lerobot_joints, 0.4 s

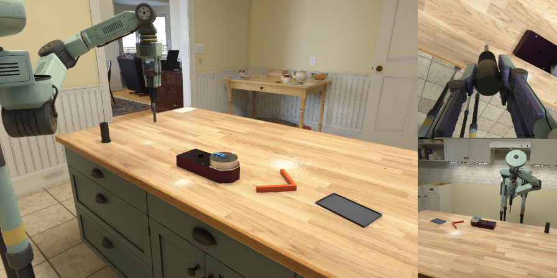R joints -61 111 65 96 64 110 -72, 675 58 1079, 1 -1 -100, 46 -89 2, 29. Torso joints 616. Base. Camera 12 -884 1222, 68 66 -32, 69 -72 -1
{"j1.pos": -60.7, "j2.pos": 111.4, "j3.pos": 64.5, "j4.pos": 95.8, "j5.pos": 64.3, "j6.pos": 110.2, "j7.pos": -72.4, "grip.pos": 25, "t1.pos": 616.3, "forward.pos": 0.0, "left.pos": 0.0, "turn_left.pos": 0.0}

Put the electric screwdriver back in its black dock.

{"j1.pos": -71.6, "j2.pos": 110.9, "j3.pos": 65.2, "j4.pos": 93.7, "j5.pos": 65.6, "j6.pos": 110.8, "j7.pos": -59.0, "grip.pos": 0, "t1.pos": 617.2, "forward.pos": 0.0, "left.pos": -0.2, "turn_left.pos": 0.0}
